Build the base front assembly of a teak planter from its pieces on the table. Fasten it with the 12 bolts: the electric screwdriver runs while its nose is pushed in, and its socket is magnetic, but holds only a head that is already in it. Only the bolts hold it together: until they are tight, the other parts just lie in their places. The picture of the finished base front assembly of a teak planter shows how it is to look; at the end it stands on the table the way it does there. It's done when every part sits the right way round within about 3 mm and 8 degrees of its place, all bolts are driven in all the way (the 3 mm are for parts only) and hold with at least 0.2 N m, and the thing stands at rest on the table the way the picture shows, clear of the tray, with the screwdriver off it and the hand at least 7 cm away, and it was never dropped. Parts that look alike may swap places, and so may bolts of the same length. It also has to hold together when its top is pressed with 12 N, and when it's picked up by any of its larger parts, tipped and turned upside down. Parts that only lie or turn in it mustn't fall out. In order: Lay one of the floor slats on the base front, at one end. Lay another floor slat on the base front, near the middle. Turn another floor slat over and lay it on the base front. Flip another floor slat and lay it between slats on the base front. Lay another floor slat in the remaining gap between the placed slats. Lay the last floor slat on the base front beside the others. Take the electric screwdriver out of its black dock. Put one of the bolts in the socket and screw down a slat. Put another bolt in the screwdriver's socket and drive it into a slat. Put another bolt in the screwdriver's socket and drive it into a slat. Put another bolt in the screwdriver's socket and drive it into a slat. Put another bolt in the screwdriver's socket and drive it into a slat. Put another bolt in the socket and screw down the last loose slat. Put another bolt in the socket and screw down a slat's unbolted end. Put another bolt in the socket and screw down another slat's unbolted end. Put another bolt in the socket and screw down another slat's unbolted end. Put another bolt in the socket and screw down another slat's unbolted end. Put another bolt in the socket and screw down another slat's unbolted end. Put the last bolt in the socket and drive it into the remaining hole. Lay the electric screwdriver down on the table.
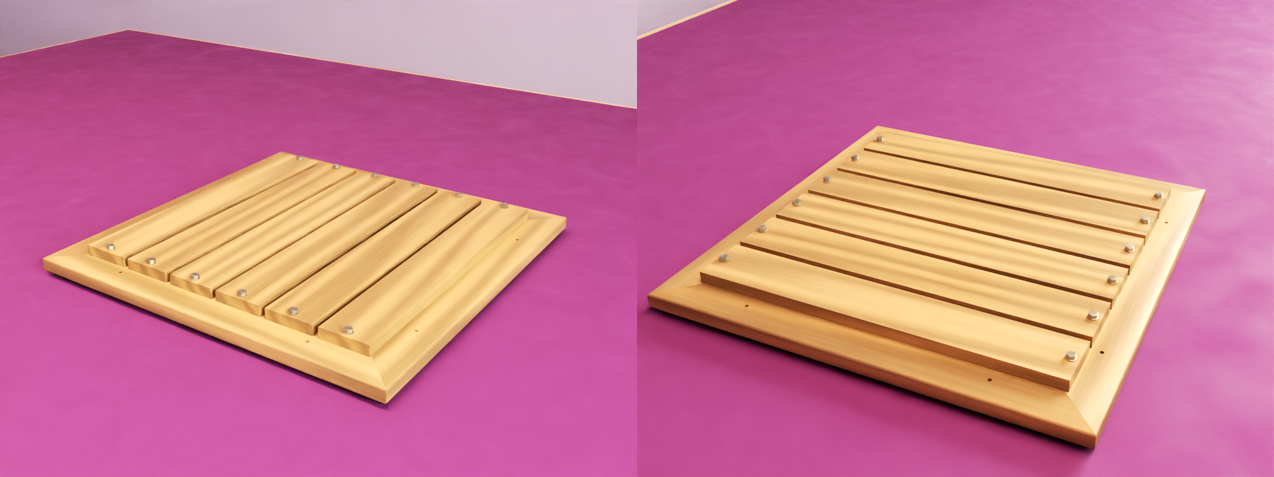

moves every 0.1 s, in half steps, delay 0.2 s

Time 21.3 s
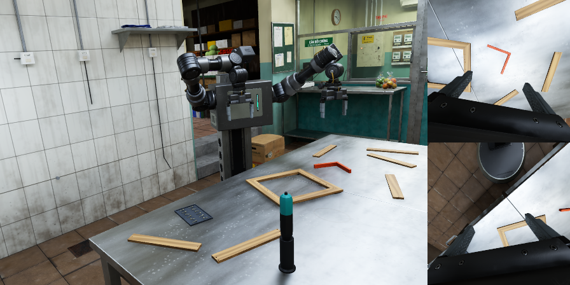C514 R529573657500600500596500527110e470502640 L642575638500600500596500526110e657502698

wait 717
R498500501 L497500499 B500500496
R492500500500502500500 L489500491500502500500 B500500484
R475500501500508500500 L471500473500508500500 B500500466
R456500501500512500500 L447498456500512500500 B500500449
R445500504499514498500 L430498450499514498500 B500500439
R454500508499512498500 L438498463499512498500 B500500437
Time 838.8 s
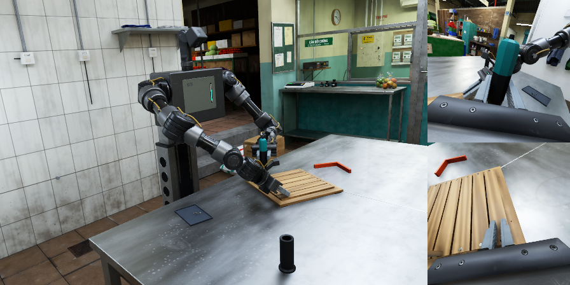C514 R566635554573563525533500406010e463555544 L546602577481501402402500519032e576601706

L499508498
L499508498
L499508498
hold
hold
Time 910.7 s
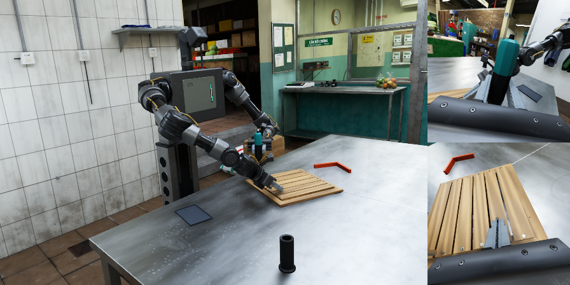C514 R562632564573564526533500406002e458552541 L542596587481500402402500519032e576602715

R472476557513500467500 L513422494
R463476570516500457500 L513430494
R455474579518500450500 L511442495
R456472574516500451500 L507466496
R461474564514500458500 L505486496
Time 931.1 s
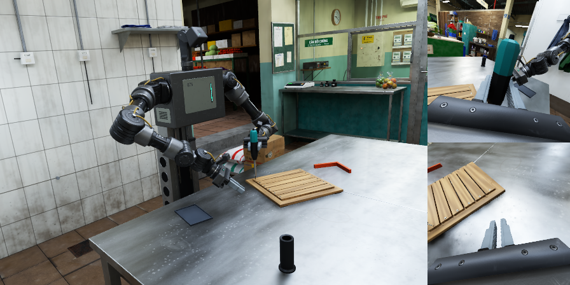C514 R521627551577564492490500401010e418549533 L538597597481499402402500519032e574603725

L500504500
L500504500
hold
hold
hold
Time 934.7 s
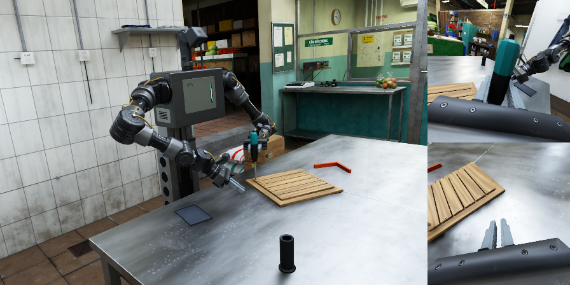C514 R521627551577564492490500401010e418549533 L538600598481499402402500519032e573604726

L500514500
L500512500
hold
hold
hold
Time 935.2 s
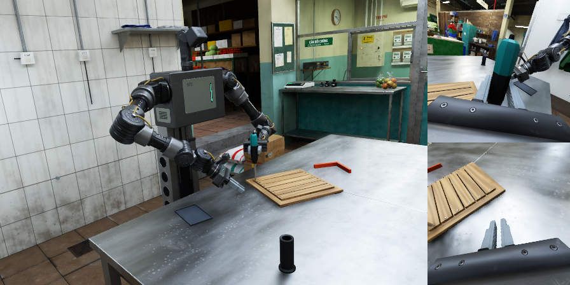C514 R521627551577564492490500401010e418549533 L538601598481499402402500519032e572604726

hold
R503500501 Le490508503
R513500509500496500500 L500510500
R531500518500490500500
R554502532500482500500 L500510500
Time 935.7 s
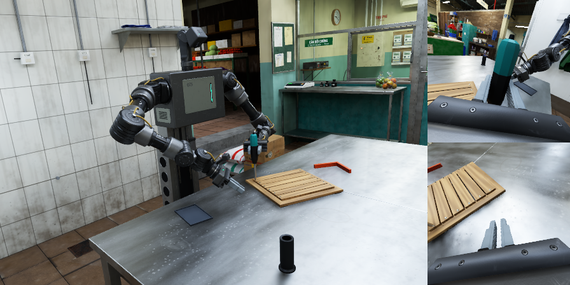C514 R522627552577564493491500400010e419550533 L538601598481499402402500519032e571605726

R574502544500476500500
R587502553500470500500e592498507
R595500557500468500500 L500510500
R595500558501468502500
R593500557501470502500
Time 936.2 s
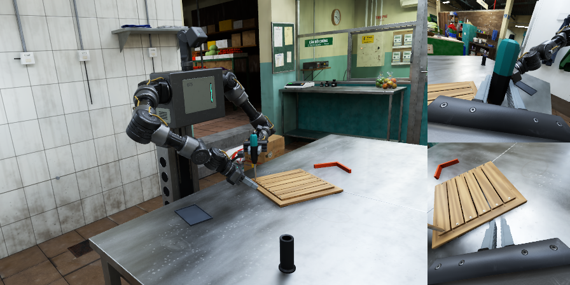C514 R540628563576564510513500401010e438550534 L538601598481499402402500519032e571605726

R577506547500474500500
R560514538500480500500 L499510498
R534526521500488500500
R515532508
R502532499 L500510500
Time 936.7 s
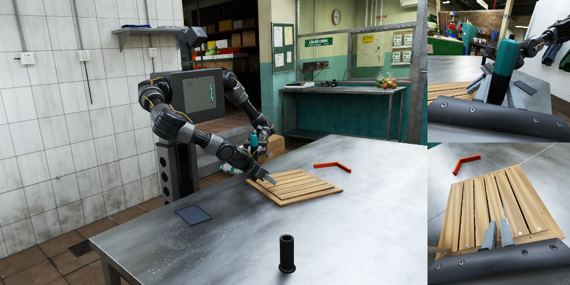C514 R558630574572564525533500406010e457552540 L538602598481499402402500519032e571605726

R498524501
R499514498
hold
hold
hold
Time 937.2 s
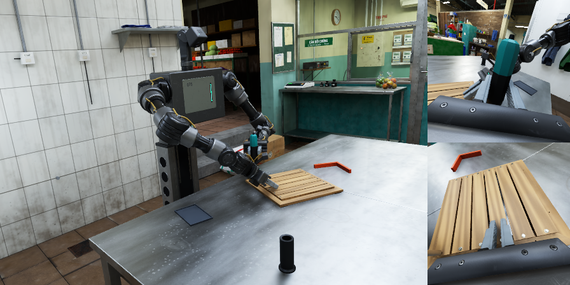C514 R559635574573564526533500406010e457556541 L538602598481498402402500519032e571605726

L499510498
hold
L500512500
hold
hold
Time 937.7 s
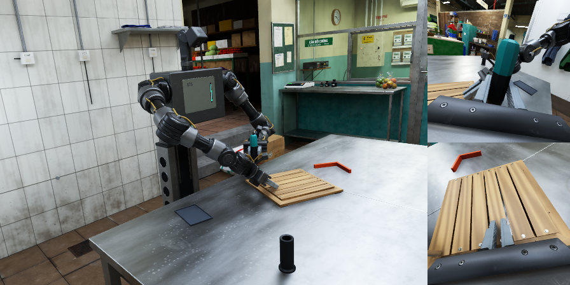C514 R559635574573564526533500406010e457556541 L538602598481499402402500519032e571605726

hold
hold
hold
L501512497
hold
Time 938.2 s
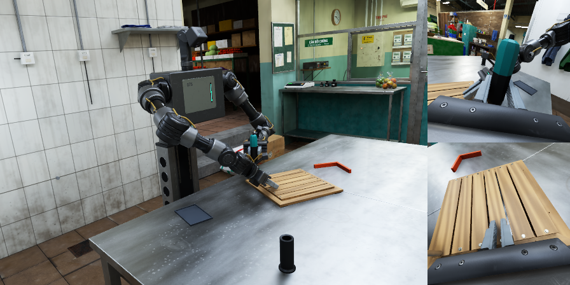C514 R559635574573563526533500406010e457556541 L538602598481498402402500519032e571605726

hold
hold
hold
hold
hold
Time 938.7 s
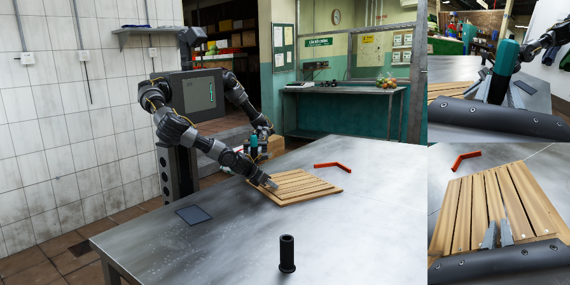C514 R559635574573563526533500406010e457556541 L538602598481499402402500519032e571605726

hold
hold
L500512500
hold
hold
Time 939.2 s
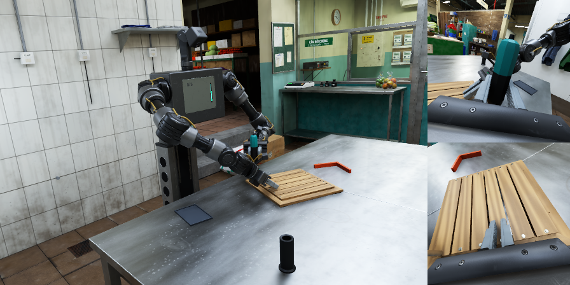C514 R559635574573564526533500406010e457556541 L538602598481499402402500519032e571605726

hold
hold
hold
hold
hold
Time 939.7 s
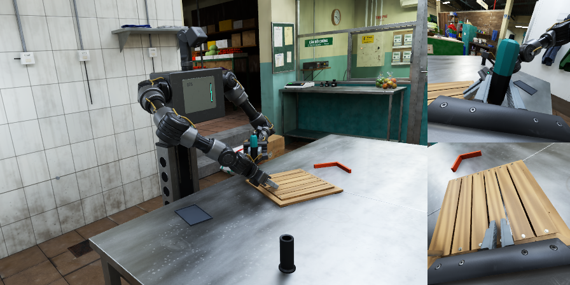C514 R559635574573564526533500406010e457556541 L538603598481498402402500519032e570605726

hold
hold
hold
hold
L499512498
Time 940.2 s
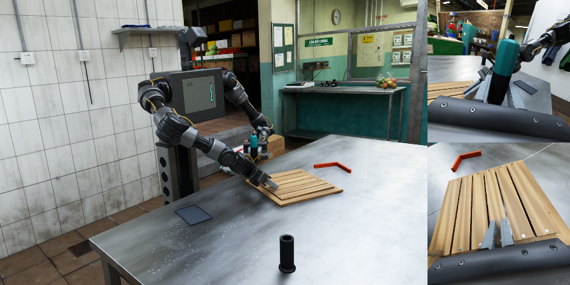C514 R559635574573564526533500406010e457556541 L538603598481498402402500519032e570605726

hold
hold
hold
hold
hold
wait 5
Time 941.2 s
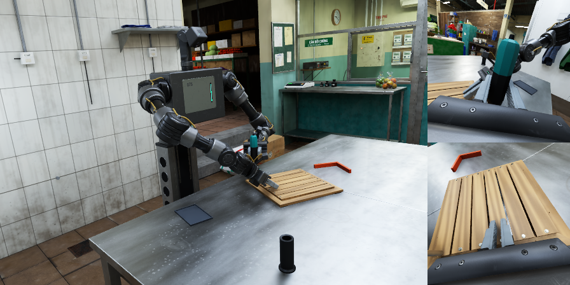C514 R559635574573564526533500406010e457556541 L538603598481499402402500519032e570605726

hold
Le473518508
hold
hold
hold
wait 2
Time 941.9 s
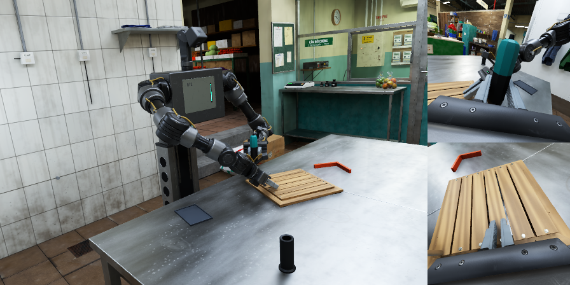C514 R559635574573564526533500406010e457556541 L538603598481499402402500519032e567608727

hold
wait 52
L499506498
L499500498
L499494498
L500490500
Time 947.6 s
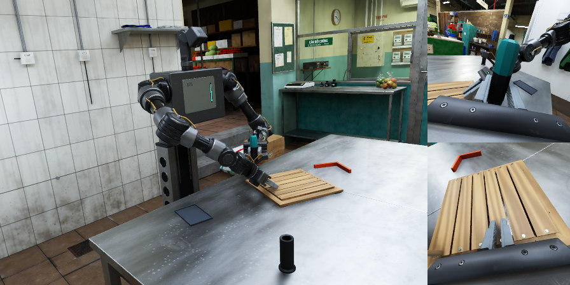C514 R559635574573563526533500406010e457556541 L538602598481499402402500519032e568607727

L500484500
L500476500
R496504501 L501474502
R496502501 L503474503
R498498501 L515484514508500498500
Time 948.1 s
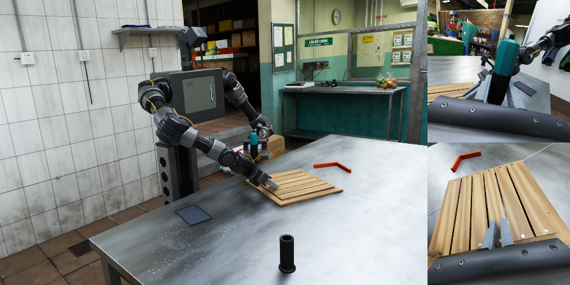C514 R559635574573564526533500406010e457556541 L538598598481499402402500519032e569606726

R500492500 L528498529515500495500
R500486500 L546512547525502492500
R501482502 L558522560533502492500
R498482501e503482495 L565526568537502491500
R497482499 L565528568537502491500
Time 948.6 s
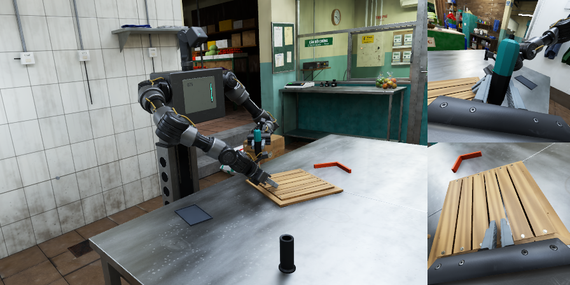C514 R559632574573564526533500406010e457554541 L547599606481517403402501520032e581595734

R494482495 L565530570539502490500
R491482492 L567528569539502492500
R489484491 L568528571539502492500
R486484488 L568528571539502490500
R485484484 L569530573539502490500
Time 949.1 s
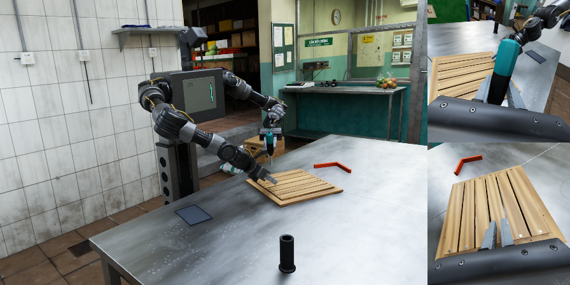C514 R557628573572564526533500406010e455550539 L564606624482549415402501522032e595573744

R482484483 L571528574539502490500
R480484481 L569528575541502491500
R480484481 L569526575541502490500
R479486479 L569526573539500490500
R479486479 L567526574539502492500
